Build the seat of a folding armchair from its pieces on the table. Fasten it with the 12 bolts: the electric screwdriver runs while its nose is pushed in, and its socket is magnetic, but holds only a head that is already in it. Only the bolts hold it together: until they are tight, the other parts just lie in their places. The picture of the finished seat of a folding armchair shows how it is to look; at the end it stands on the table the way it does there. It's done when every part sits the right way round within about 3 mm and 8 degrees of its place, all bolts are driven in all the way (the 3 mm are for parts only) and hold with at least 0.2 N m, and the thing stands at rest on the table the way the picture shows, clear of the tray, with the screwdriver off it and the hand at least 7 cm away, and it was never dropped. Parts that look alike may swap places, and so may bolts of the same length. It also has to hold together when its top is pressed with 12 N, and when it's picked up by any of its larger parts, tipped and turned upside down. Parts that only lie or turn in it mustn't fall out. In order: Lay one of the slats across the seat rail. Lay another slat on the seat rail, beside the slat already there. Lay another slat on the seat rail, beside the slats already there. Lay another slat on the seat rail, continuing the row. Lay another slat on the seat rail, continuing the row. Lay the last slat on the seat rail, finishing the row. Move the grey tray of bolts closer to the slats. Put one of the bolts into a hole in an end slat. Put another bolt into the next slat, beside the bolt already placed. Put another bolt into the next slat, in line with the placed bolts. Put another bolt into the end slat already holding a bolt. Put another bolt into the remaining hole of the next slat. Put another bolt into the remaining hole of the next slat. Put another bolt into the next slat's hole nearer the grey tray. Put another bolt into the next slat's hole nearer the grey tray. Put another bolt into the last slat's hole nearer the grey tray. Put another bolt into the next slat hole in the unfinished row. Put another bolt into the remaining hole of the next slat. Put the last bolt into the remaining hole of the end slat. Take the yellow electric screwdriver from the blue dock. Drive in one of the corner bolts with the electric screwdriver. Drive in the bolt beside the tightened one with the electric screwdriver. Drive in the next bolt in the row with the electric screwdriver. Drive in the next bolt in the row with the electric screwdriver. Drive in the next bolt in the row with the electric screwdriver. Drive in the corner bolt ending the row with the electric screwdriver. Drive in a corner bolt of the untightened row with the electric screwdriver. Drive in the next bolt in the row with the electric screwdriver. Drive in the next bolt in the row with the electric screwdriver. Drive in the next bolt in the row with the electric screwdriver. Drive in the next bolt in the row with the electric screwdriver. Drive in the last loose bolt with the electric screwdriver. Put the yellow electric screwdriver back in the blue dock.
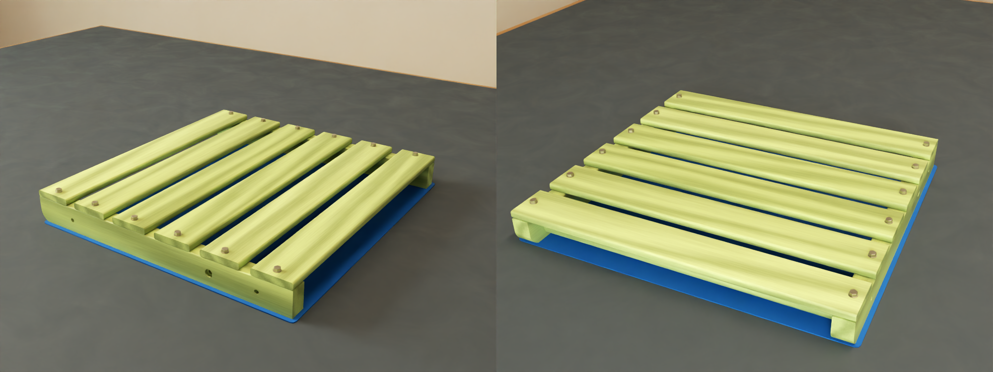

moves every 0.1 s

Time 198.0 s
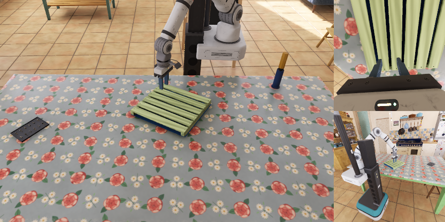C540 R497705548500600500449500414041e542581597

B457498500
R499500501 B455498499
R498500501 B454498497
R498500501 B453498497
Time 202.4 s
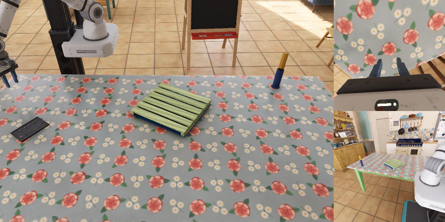C540 R294705553500600500454500411041e337582604

B480499498
B482499498
B484499498
R501500499 B486499499
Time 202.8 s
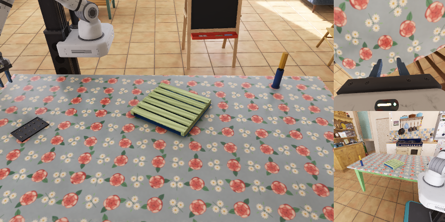C540 R286705553500600500454500411041e329581604

B488499499
B491499499
B493499499
B495499499
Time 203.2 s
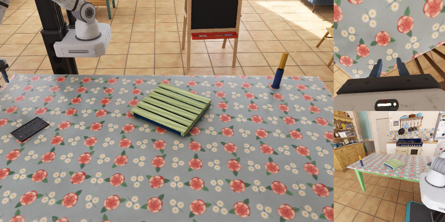C540 R282705553500600500454500411041e325582604

hold
hold
hold
hold
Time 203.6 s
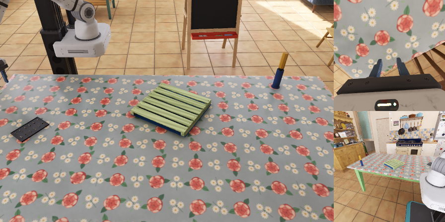C540 R281705553500600500454500411041e325582604

hold
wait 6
B500500500
hold
R501495499
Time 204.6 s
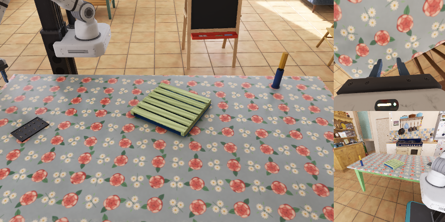C540 R281705553500600500454500411041e325582604

R503489497
R510484489500496500500
R519484479500489500512
R527489469500483500500
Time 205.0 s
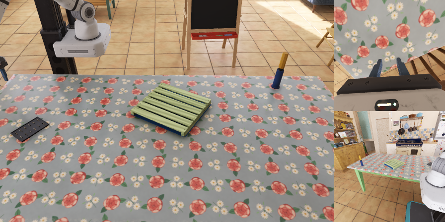C540 R286699547500600500462500407041e328579604

R532493463500478500533
R533497460500476500500
R533499460500474500540
R533500460500473500535
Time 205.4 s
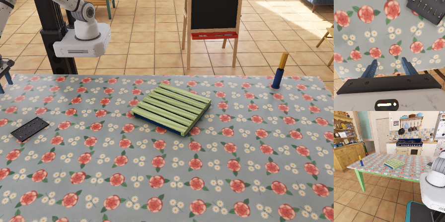C540 R300698532500600500496500400074e336582597

R533500459500472500539
R533501460500471500500
R533502461499471500523
R532504461499471500500
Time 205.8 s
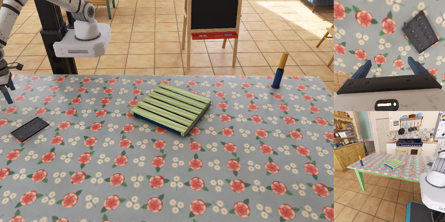C540 R313699516500600500536500407109e343587588

R532505461500472500500
R532506460500473500500
R532506461499475500500
R530505465499478500500
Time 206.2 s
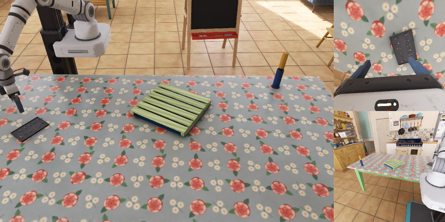C540 R326701500499600500567501426110e349597579

R525505471500483500500
R519505477500487500500
R515505482499491500500
R511505486499494500500
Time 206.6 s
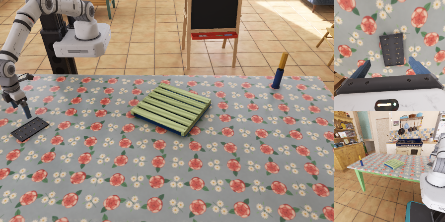C540 R334703491499600500579501438110e354605574

R508505489500496500500
R505504492
R503504495
R502503497
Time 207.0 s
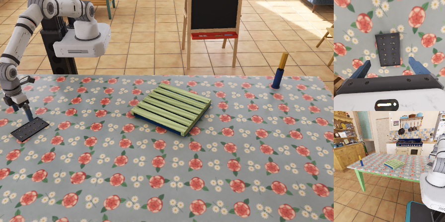C540 R336705489499600500580501441110e355609572

R501503498
R501503499
R501503500
hold
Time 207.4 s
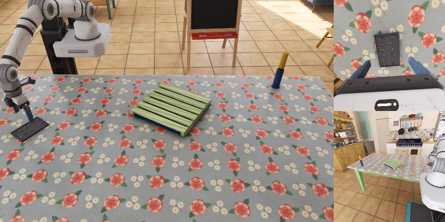C540 R337706488499600500580501440110e355610571

R500501500
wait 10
R500501500
R500507501
R499515501
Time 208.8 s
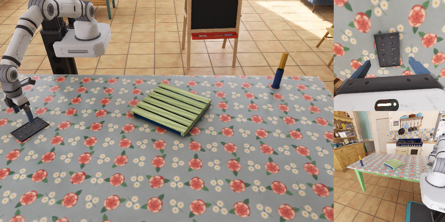C540 R336707488499600500580501440110e355611571

R499524501
R499530500
R500532500
R500529500499500500500
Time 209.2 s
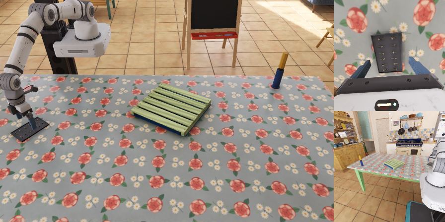C540 R336717488499600500580501440110e355617569

R500521500
R500513501
R500505500
hold
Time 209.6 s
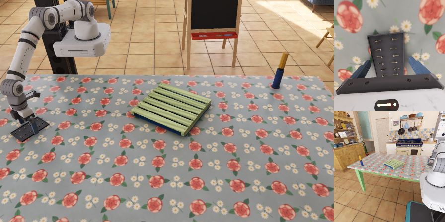C540 R336725488499600500580500440110e354621568

R500500500
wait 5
R500500501
R500502502
R499504503500499500500
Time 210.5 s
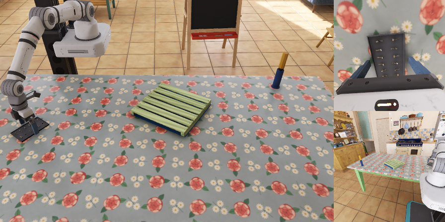C540 R336725489499600500580500441110e354621568

R499504503
R499503502
R500502500
R500503500
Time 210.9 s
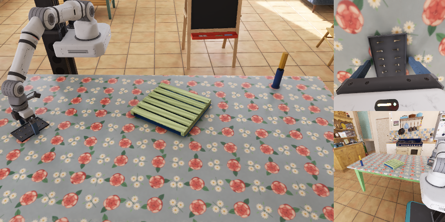C540 R336726490499600500581500441110e354621568

R500503500
R500503500
R500503500
R500500500
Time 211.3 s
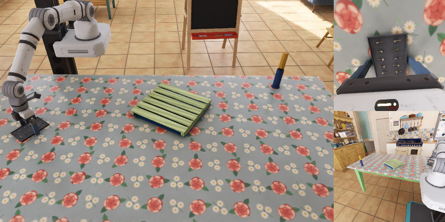C540 R336727490500600499581500441110e354622568

hold
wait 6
R500499500500500500468
hold
hold
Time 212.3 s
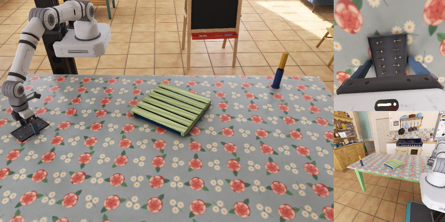C540 R336727490499600499581500441105e354621568

hold
hold
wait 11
R500498500
R500494500
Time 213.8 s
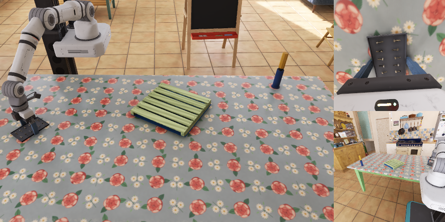C540 R336727489499600499581500441096e354621568

R500489501
R500482501
R504474503500500500500
R512472510
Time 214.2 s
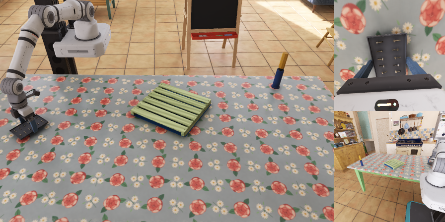C540 R336722490499600500581500441096e354617569

R521473517500501500500
R526478523
R529482525500501500500
R530487526
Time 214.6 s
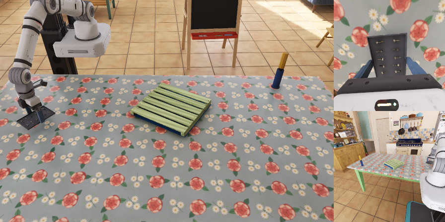C540 R346714498499600500580500440096e359602574

R531489526500501500500
R531491527
R531492527501501499500
R531493527501502499500
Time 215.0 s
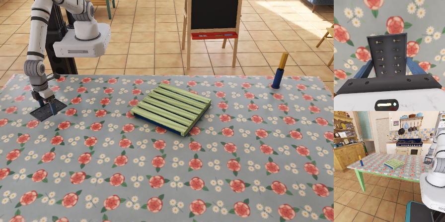C540 R358712509500600500579500439096e366592579

R532494526
R532495526500501500500
R532495526500501500500
R532496527500502500500
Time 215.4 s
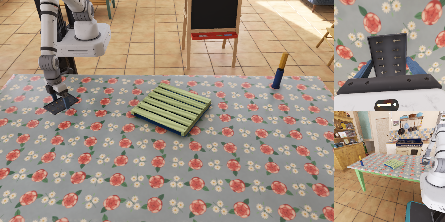C540 R371711520500600500578500438096e373584584

R531496528
R531497528500501500500
R530497528501501500500
R531497528501502500500
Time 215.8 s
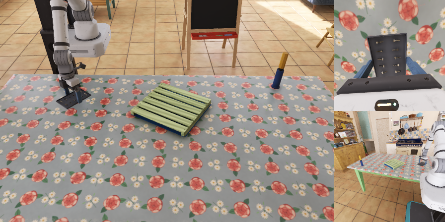C540 R382711529500600499577500436096e380579588

R531496527
R532497528500501500500
R531498528500501500500
R532499528
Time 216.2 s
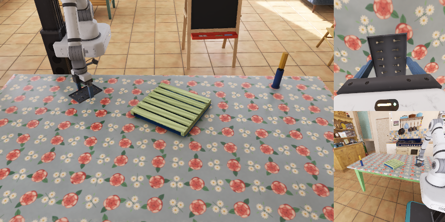C540 R395711541500600500576500435096e387575593

R532498528500501500500
R532498529500502500500
R532498529
R531499528501501499500
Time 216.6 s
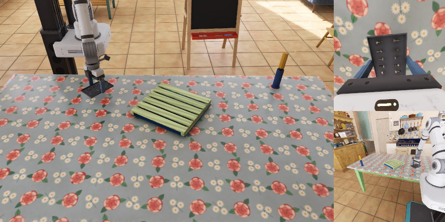C540 R409711554500600500574500433096e396572598

R531500526500501499500
R530502527500501500500
R530503527500501500500
R531505527
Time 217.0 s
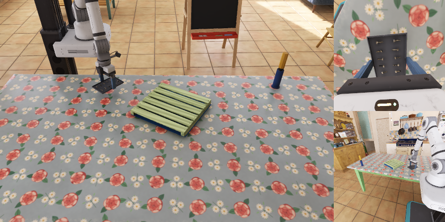C540 R422713565500600499573500432096e404571603

R531506527501501500500
R530508526501501500500
R528509524500501500500
R524508521500501500500
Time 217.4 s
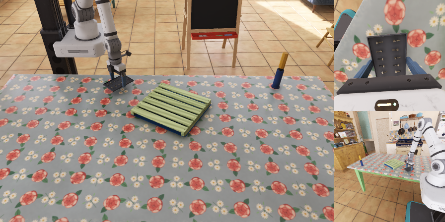C540 R434717575500600500572500430096e413573606

R518507517
R512507511
R508507507
R504505504
